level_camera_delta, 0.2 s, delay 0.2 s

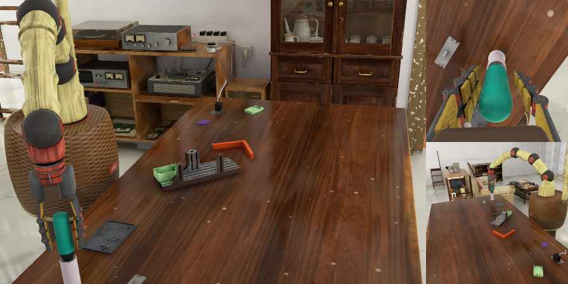R -375 660 1008, 0 100 1, -98 0 -21, 58. Base. Camera 809, -2 39 92, 100 4 0

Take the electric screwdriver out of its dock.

R500501500500500500460 B500500500
